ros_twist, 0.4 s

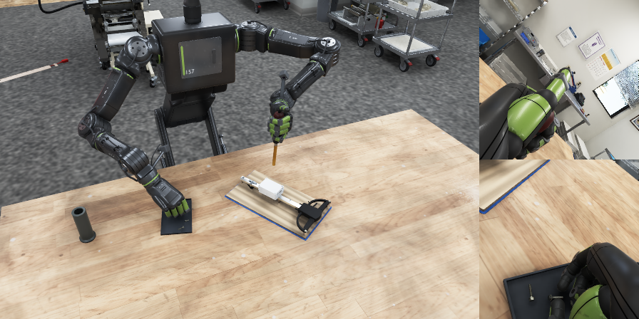R 527 -229 8, -10 18 -98, 87 50 0, 2, tips 17 34 106, 18 60 108, 7 43 74, -10 40 66, -21 39 60. L 576 37 310, 34 -94 10, -94 -34 -5, 0, tips 67 -95 80, 21 -44 81, 5 -38 75, -11 -37 74, -30 -50 79. Base. Camera 1403 -379 907, -73 30 -62, 38 93 1

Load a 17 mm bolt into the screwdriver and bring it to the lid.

right_twist: {linear: {x: -0.002, y: 0.000, z: -0.028}, angular: {x: -0.01, y: 0.01, z: 0.02}}
right_gripper: {position: 0.002}
right_thumb: {thumb_x: 0.000, thumb_y: 0.000, thumb_z: 0.000}
right_index: {index_x: 0.000, index_y: 0.000, index_z: 0.000}
right_middle: {middle_x: 0.000, middle_y: 0.000, middle_z: 0.000}
right_ring: {ring_x: 0.000, ring_y: 0.000, ring_z: 0.000}
right_little: {little_x: 0.000, little_y: 0.000, little_z: 0.000}
left_twist: {linear: {x: -0.001, y: 0.001, z: 0.000}, angular: {x: 0.00, y: 0.00, z: 0.00}}
left_gripper: {position: 0.000}
left_thumb: {thumb_x: 0.000, thumb_y: 0.000, thumb_z: 0.000}
left_index: {index_x: 0.000, index_y: 0.000, index_z: 0.000}
left_middle: {middle_x: 0.000, middle_y: 0.000, middle_z: 0.000}
left_ring: {ring_x: 0.000, ring_y: 0.000, ring_z: 0.000}
left_little: {little_x: 0.000, little_y: 0.000, little_z: 0.000}
cmd_vel: {linear: {x: 0.000, y: 0.000}, angular: {z: 0.000}}
